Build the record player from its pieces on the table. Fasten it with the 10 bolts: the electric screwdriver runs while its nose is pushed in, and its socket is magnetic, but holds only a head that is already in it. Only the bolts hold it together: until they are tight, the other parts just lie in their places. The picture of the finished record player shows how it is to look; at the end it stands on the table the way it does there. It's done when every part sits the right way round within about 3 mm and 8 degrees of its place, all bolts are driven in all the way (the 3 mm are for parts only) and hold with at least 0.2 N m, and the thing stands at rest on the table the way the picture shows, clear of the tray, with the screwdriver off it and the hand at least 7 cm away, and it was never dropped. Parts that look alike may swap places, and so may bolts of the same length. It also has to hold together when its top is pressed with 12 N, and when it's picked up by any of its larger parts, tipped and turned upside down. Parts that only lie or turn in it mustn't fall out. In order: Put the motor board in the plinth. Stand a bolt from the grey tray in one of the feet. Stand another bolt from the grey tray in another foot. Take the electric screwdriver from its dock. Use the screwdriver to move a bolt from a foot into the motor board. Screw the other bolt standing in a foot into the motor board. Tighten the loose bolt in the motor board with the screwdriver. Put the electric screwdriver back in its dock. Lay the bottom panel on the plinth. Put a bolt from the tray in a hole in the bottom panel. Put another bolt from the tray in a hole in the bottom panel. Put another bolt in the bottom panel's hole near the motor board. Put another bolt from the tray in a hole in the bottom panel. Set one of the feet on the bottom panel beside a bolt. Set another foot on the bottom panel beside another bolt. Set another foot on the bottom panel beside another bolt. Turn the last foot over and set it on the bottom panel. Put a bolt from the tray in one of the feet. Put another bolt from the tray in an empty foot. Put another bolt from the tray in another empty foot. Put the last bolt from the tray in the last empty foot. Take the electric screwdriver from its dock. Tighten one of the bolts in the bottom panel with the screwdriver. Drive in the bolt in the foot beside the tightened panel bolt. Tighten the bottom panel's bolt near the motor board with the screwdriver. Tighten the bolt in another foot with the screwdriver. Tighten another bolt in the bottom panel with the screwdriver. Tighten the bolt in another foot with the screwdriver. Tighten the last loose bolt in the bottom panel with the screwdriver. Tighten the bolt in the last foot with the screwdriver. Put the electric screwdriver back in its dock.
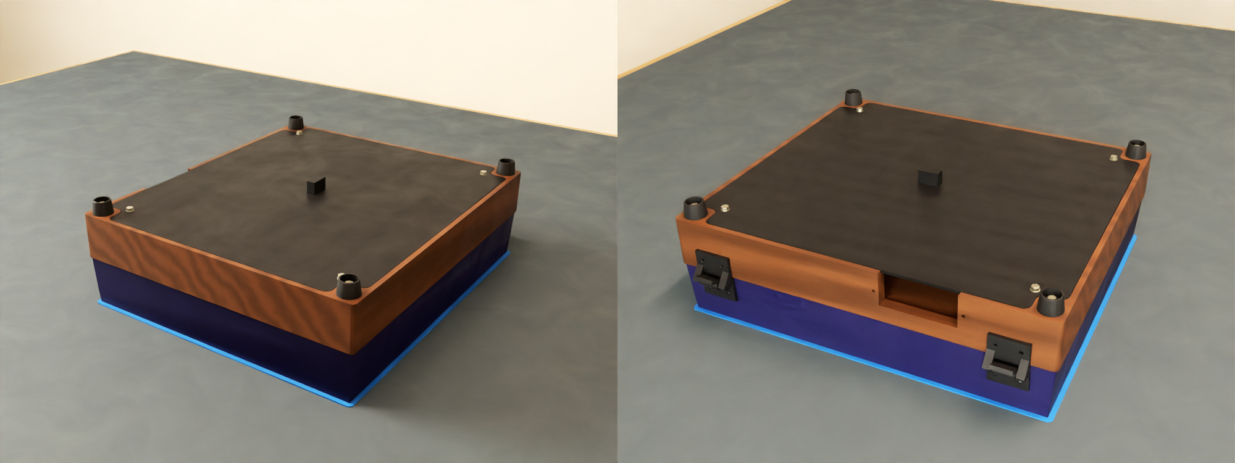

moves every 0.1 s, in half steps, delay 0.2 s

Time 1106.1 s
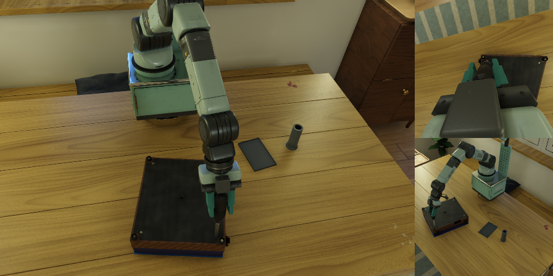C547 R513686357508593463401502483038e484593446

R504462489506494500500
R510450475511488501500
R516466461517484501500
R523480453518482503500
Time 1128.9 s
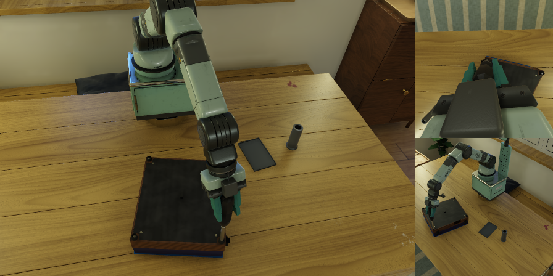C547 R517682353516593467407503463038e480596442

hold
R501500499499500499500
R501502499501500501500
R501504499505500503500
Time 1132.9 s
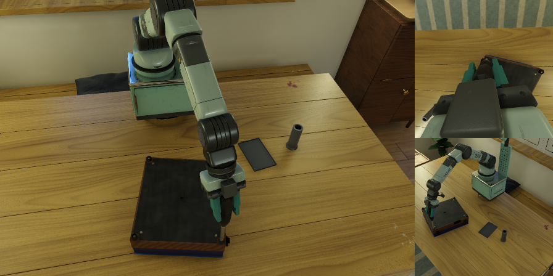C547 R517683354515594469407503463038e480597442

R497504503
R494504505
hold
R497504500
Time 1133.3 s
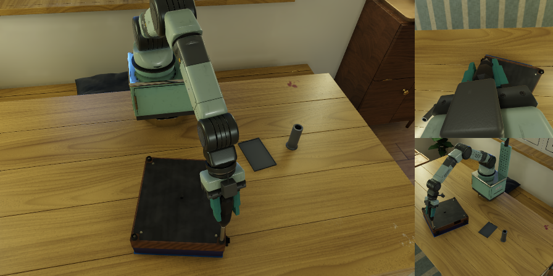C547 R517683354515594469407503463038e480597442

hold
R500504500
hold
hold
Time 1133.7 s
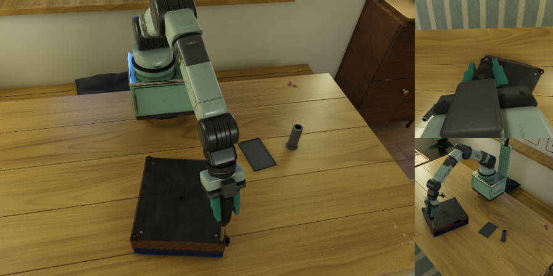C547 R517683354515594469407503463038e480597442

R497502503
R497504505
R497504505
R498504507
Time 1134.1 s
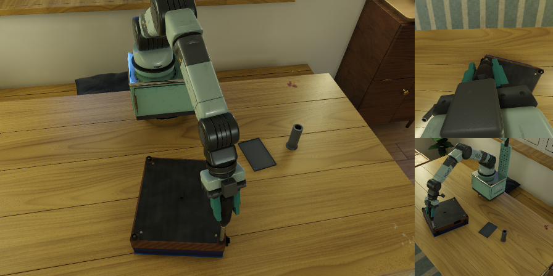C547 R517683354515594469407503463038e480596442

R500504503
R500504500
hold
hold
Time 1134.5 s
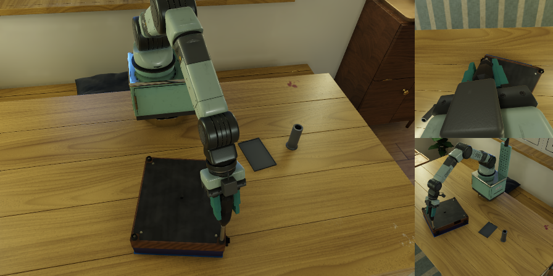C547 R517683354515594468407502464038e480596443

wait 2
R501504501
R503504503
hold
R503502500
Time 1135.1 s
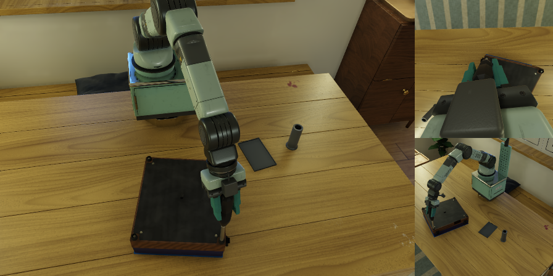C547 R517683354514594469407502464038e481596442

R503502500
R504504499
R504504499501500499500
hold
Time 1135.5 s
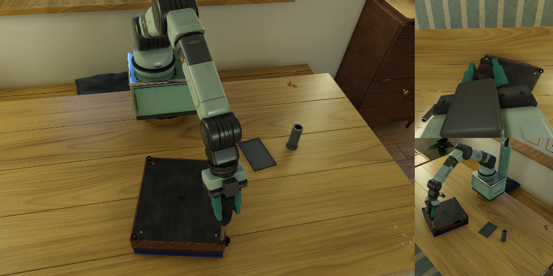C547 R517683354514594469407501464038e481596442

R501502499
hold
hold
hold
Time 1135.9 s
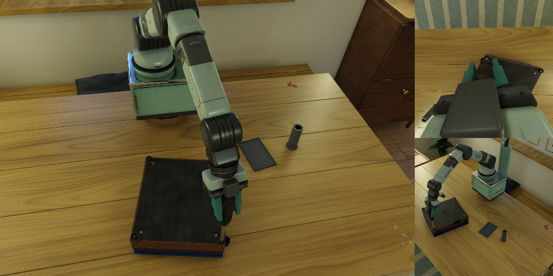C547 R518683354513594469407501464038e482597442

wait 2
R504504496
R503504495
R503502495
R501502499
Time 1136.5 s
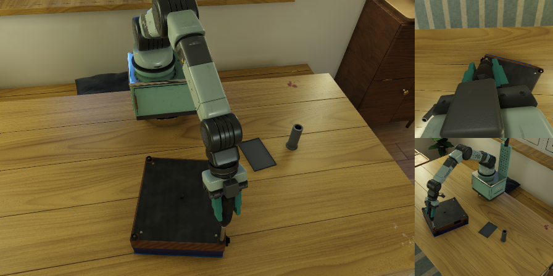C547 R518683354513594470407502464038e481597442

hold
hold
hold
R501502499
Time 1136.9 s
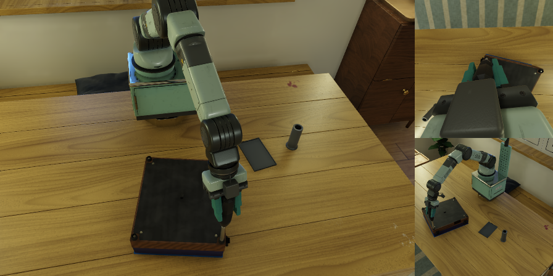C547 R518683354514594470407502464038e481598442

hold
R500502494
hold
R499502493
R498502494
hold
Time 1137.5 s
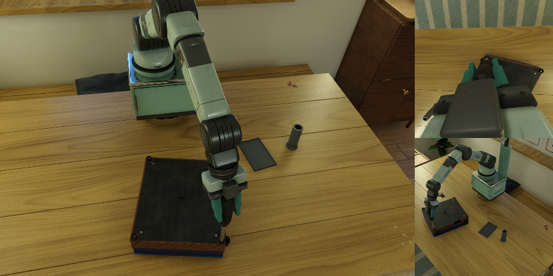C547 R517683353514595471407502464038e481598441

R495502494
R499502496
R500502497
hold
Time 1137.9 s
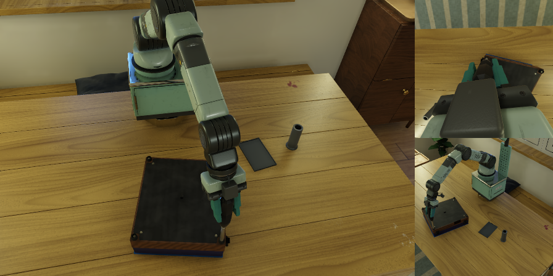C547 R517683353515595471407503464038e480598441

R500500497
R500500497497498500500
R500502497500498500500
R500504497503500500500
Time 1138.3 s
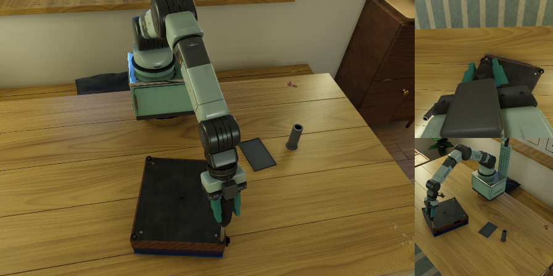C547 R517683353514595471407503464038e481598441

R496504498
R494502500501500501500
R497502503
R500504503
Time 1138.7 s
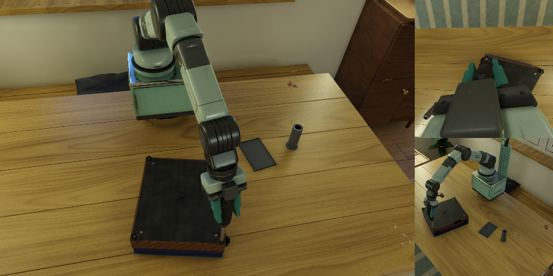C547 R517683353515595472407504463038e480599440

hold
hold
hold
hold
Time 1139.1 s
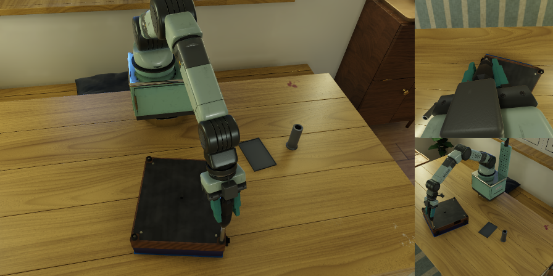C547 R517683353515595471407503463038e480598441

R496504501
R491504502
R491504505
R496504501
R500504500
hold
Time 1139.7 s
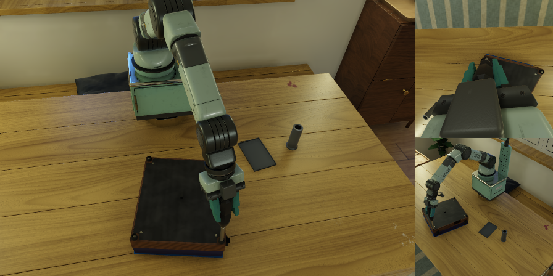C547 R517683353516594471407504463038e479598441

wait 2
R496504501
R494504502
R493504507
R491504508
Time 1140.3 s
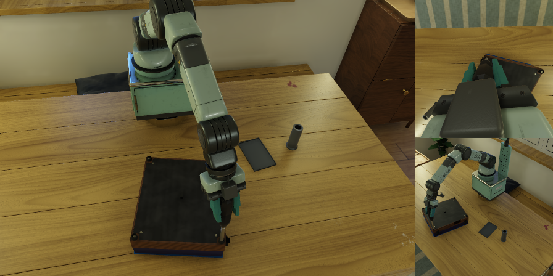C547 R517683353515595471407504463038e480598441

hold
R493504504
R494504505
R497504505
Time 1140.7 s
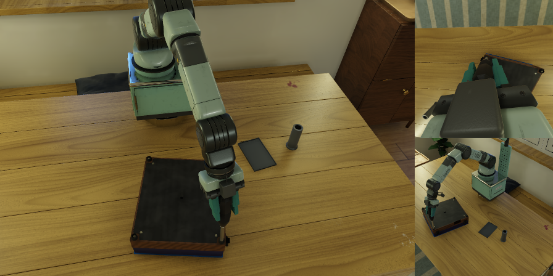C547 R516683354516594471407504463038e479597441

hold
R500504503
R500504503
R501504504
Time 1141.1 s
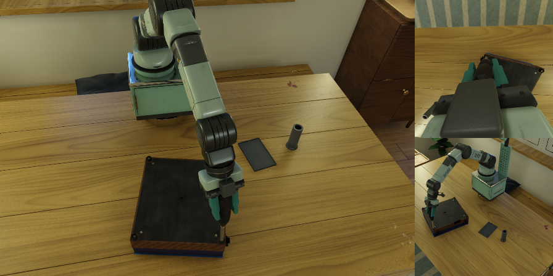C547 R516683355516594471407504463038e479596442

R501504504
R501504504
R503504503
R503504503
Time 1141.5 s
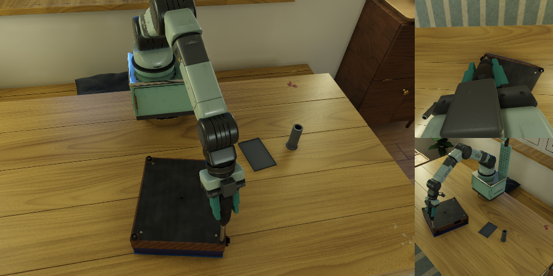C547 R517683355515595471407503463038e480596442

hold
hold
hold
hold
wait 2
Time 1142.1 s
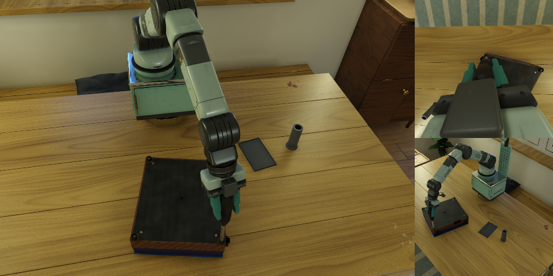C547 R517683355514595471407502463038e481596442

R503506503
hold
R503508503
hold
hold
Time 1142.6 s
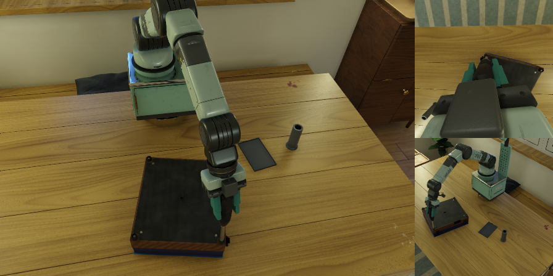C547 R517683355514595471407502463038e481597442

hold
R501508501
hold
hold
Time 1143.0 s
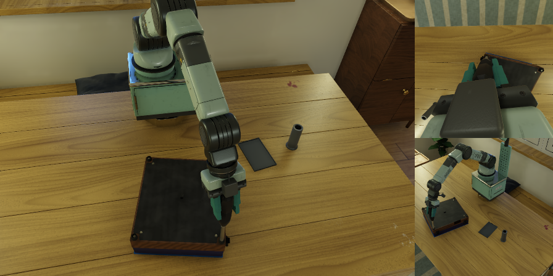C547 R517683355514595471407502463038e481597442

hold
hold
R500508503
hold
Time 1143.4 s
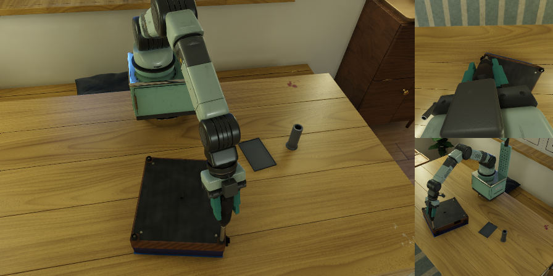C547 R517684355514595471407502463038e481597442

hold
hold
R501508501
hold
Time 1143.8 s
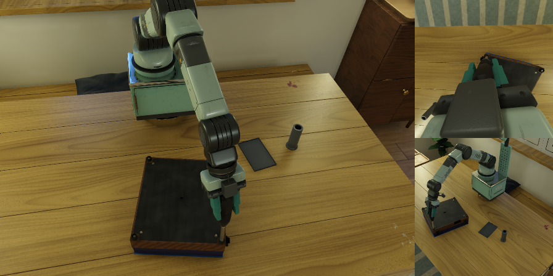C547 R517684355514595471407503463038e481597442

hold
hold
R501508501
hold
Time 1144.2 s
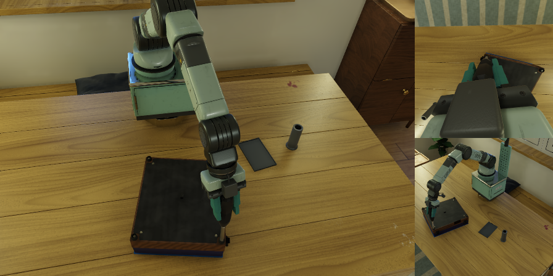C547 R517684355514595471407502463038e481597442

hold
R500508503
hold
hold
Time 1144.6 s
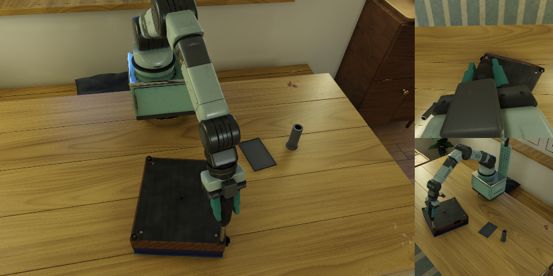C547 R517684355514595471407502463038e481597442

hold
hold
R501508501
hold
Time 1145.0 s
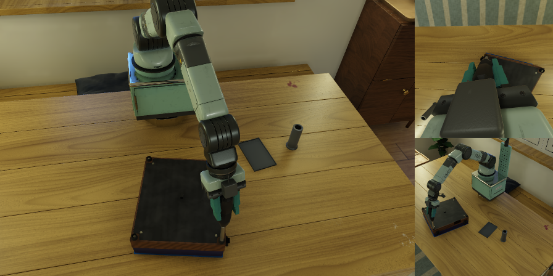C547 R517684355514595471407502462038e481597442

hold
hold
hold
hold
hold
R500508503
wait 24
R501492501
R504468502
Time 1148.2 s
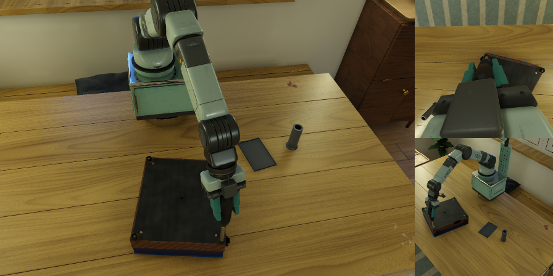C547 R517684355514595471407503463038e481597442

R526458514503496500500
R556454530501490499500
R581470549500484500500
R586484558500482500500
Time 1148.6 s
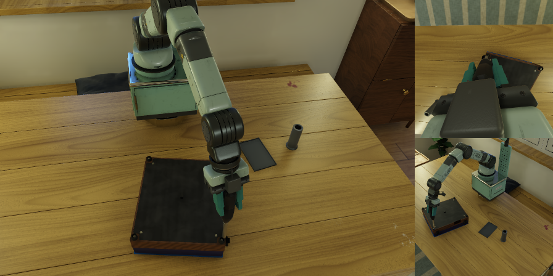C547 R520679357515595473408503461038e481596443

R590492565500480500500
R589494568500480500500
R589496573500480500500
R583494576500480500500
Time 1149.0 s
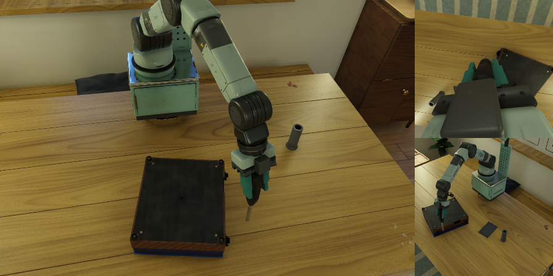C547 R538676369518595475414503450038e487592448

R576494580500482500500
R574494581501480501500
R571492584500480500500
R566492583500480500500
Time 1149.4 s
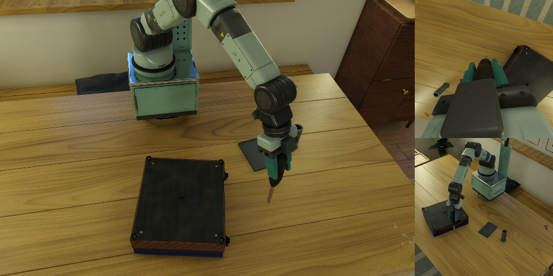C547 R555676385521595478421503438038e494589455

R565492589500480500500
R560494589501480501500
R562494594501480501500
R562492597500480500500
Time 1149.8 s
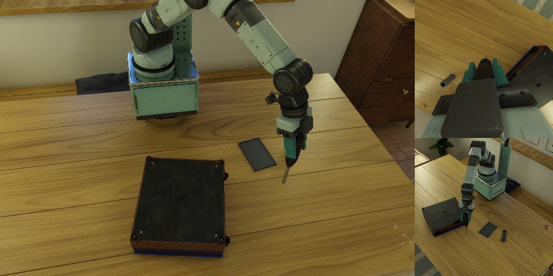C547 R569674402523595481431502428038e498587462

R560492601500478500500
R552492598500478500500
R550492605500478500500
R545490605500480500500
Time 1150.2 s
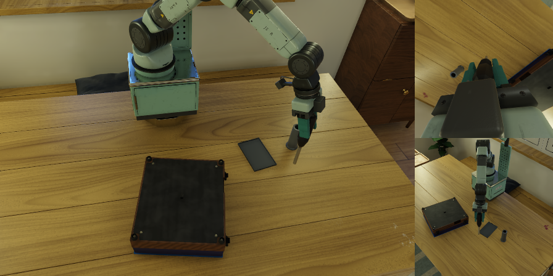C547 R581674422525595485443502418038e503584470

R539490607500480500500
R533494607501480501500
R529494608501478501500
R524494612499478501500
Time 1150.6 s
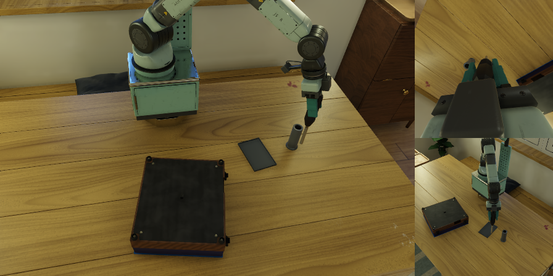C547 R590672444527595488455502411038e506582478

R518500599499482501500
R512512577500486500500
R509522546501490499500
R503528521
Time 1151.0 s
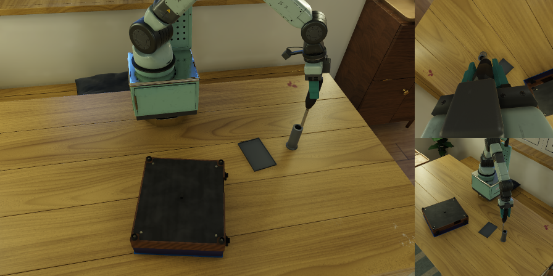C547 R595672465527596491468501405038e508579486

R500522503
R500510500
hold
hold
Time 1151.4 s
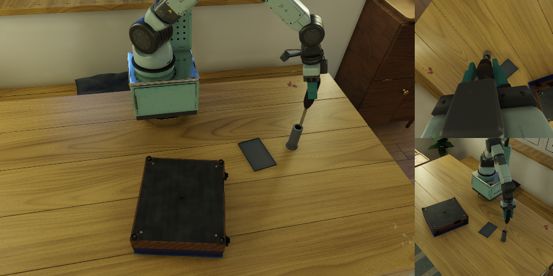C547 R596677469529596493471502404038e510581487

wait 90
R497506500500500503500
R494518500
R494536500500500503500
R497552500
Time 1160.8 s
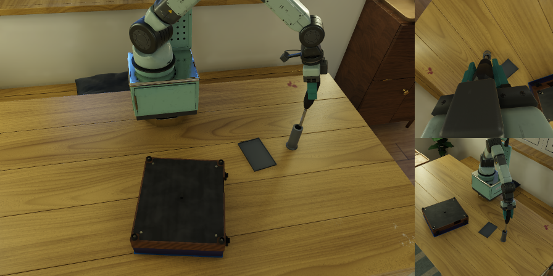C547 R596678469528596493471501404038e510581487

R500562500
R500562497
R499562499
R499560501
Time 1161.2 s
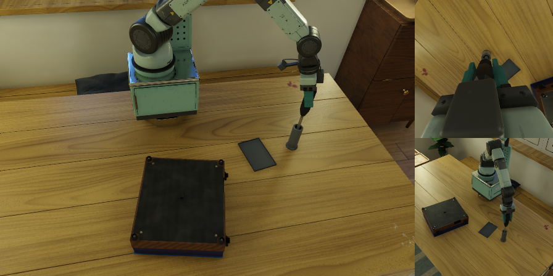C547 R595688469527596493471501404038e514585486

R500552503
R500540500
R500524500
hold
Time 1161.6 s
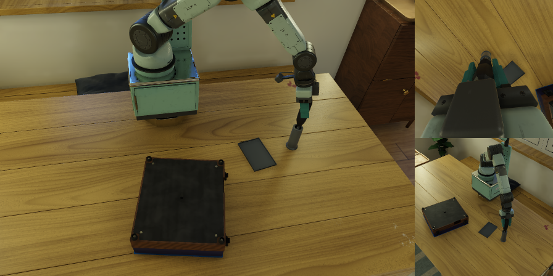C547 R595701469527596493471501404038e519590485

hold
hold
hold
hold
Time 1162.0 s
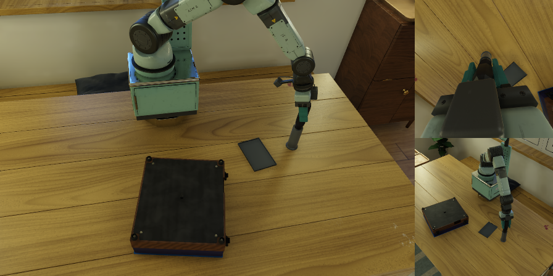C547 R595704469527596493471501404038e521592484

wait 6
R500500500
R499504501
R499504501
R497504500
R500502500
R500502500
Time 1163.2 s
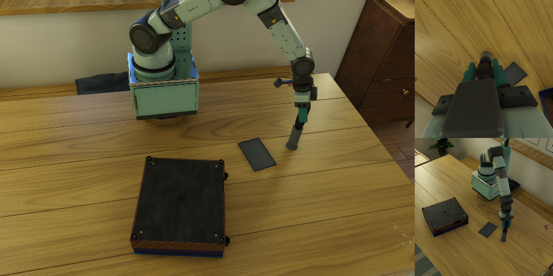C547 R595705469527596493471501404038e521592484

R500502500
R500502500
R500498500
hold
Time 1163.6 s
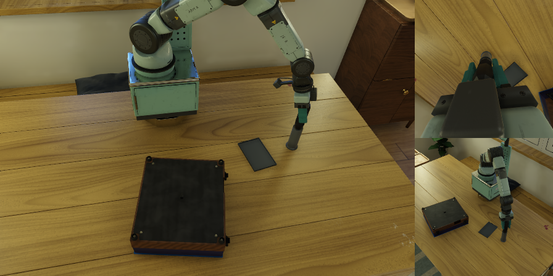C547 R595705469527596493471501404038e521593484

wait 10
R500498500500500500516
R499500499
hold
hold
hold
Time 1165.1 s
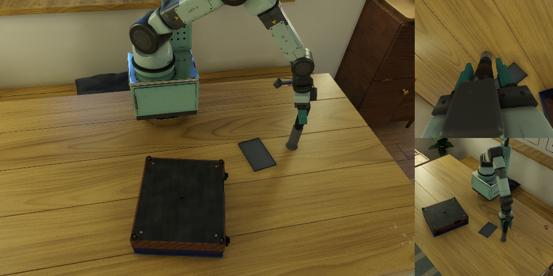C547 R595705469527596493471501404054e521593484

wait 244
R500496500
R500482500
R500464500
R500444500
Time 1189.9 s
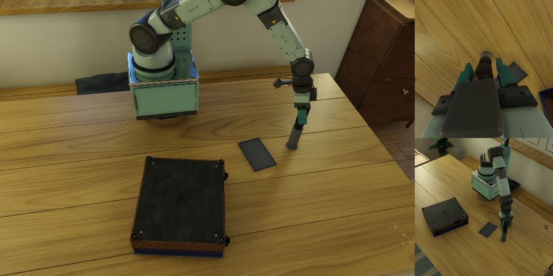C547 R595705469527596493471501404054e521593484

R501430499
R501426499
R500428500
R500430500
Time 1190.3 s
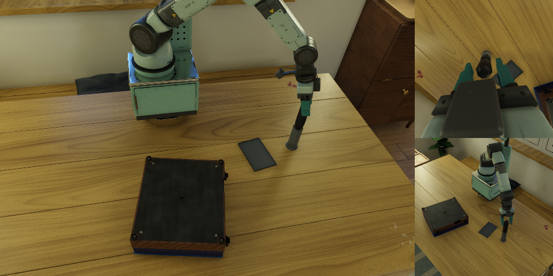C547 R595693469527596493471501404054e517588485

R501434499
R501452499
R500470500
hold
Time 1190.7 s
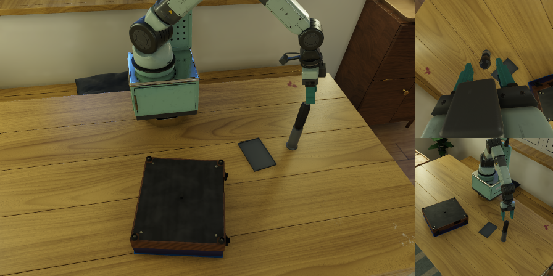C547 R595679469527596493471501404054e511582487

R500496500
hold
hold
hold
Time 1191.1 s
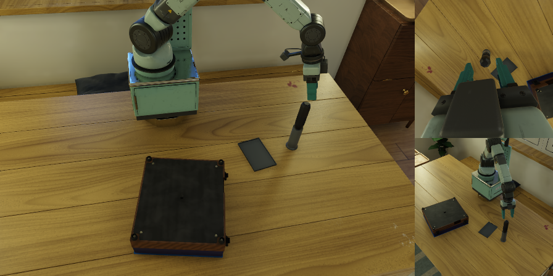C547 R595676469527596493471501404054e510580487

hold
hold
hold
hold
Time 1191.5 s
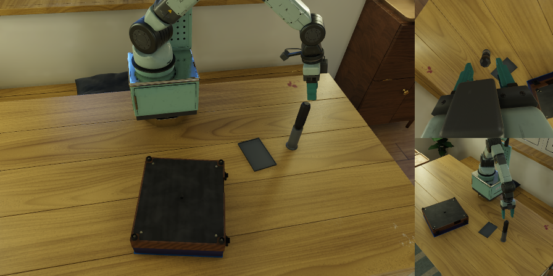C547 R595676469527596493471501404054e510580487

hold
hold
hold
hold
